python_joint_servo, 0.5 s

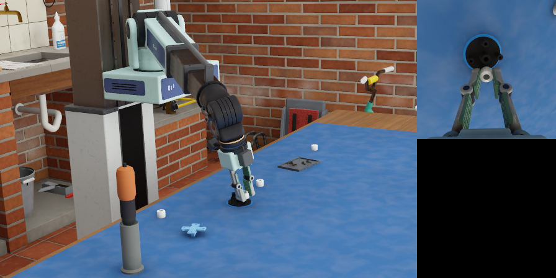R joints 38 77 123 97 13 -83 -23, 587 -358 797, 7 24 -97, 29 92 25, 19. Torso joints 677. Base. Camera 1461 -1806 1379, -54 80 -25, 83 55 -4
arm.servo_j([0.670, 1.350, 0.123, 0.097, 0.235, -1.450, -0.405])
arm.gripper.move(0.019)
torso.move(0.677)
base.move(0.000, 0.000, 0.000)

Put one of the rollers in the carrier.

arm.servo_j([0.585, 1.351, 0.114, 0.088, 0.011, -1.365, -0.282])
arm.gripper.move(0.009)
